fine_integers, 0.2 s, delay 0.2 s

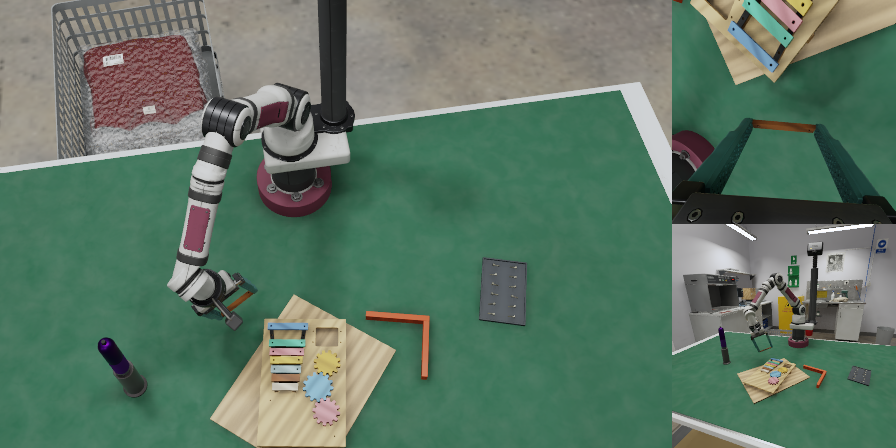R 309 -159 82, -23 24 -94, 39 -86 -31, 78. Camera 978 -49 1504, -50 7 -87, 16 99 -1
30880,-15889,8176,-27742,-6264,2451,7756

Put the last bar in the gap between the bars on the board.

35145,-10872,8220,-28937,-1608,6990,6758
